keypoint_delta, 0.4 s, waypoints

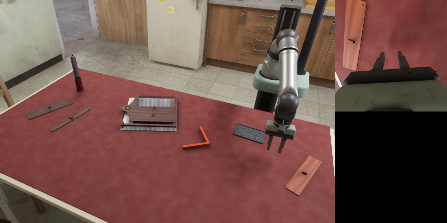R 472 789 824, -5 99 -14, -94 0 35, 37. Base. Camera 1616, 0 58 81, 100 0 0

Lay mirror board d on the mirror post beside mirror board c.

R613521441445485448466485482 B500500500
